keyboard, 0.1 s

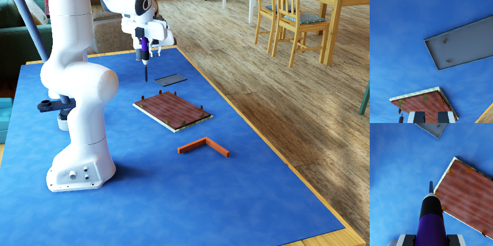R -180 483 1584, -5 99 16, 92 11 -38, 31. L -159 610 1802, 10 94 -33, 96 -1 27, 13. Camera 758, -1 49 87, 100 2 0

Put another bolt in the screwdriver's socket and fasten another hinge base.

R> a4 f8 s9 k2 q2 l1 x31 L> d6 f18 w4 i4 j1
